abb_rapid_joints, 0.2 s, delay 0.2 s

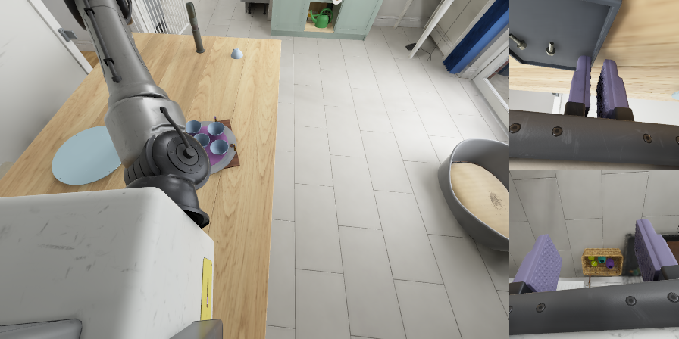R joints 33 100 -43 130 -81 72 125, 316 -426 161, 0 17 -99, 100 -5 -1, 76. L joints 43 122 -142 96 35 -18 -11, -245 730 24, -43 37 -83, -65 -76 0, 11. Torso joints 496. Base. Camera 165 66 628, 4 49 -87, 100 -8 0
T_ROB_R: MoveAbsJ [32.6,100.1,-42.6,130.3,-81.5,71.9,125.0], vmax, fine, tool0;
T_ROB_R: g_MoveTo 76.2;
T_ROB_L: MoveAbsJ [43.1,121.7,-141.9,96.1,35.2,-18.4,-11.0], vmax, fine, tool0;
T_ROB_L: g_MoveTo 10.8;
Set_torso [495.8];
Set_base [0.0,0.0,0.0];

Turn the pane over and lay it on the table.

T_ROB_R: MoveAbsJ [32.6,100.0,-42.5,130.2,-81.5,72.0,125.0], vmax, fine, tool0;
T_ROB_L: MoveAbsJ [30.4,123.2,-130.6,102.3,36.8,-17.3,-14.0], vmax, fine, tool0;
T_ROB_L: g_MoveTo 10.7;
